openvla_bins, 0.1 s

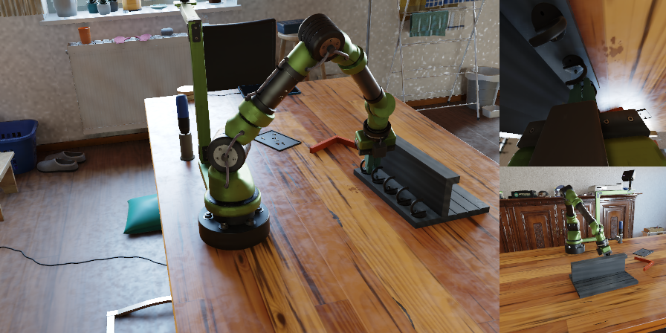R 334 0 1437, 7 70 71, -99 16 -5, 6. Camera 1447, -4 -90 -44

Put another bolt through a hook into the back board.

128 128 128 128 128 128 0
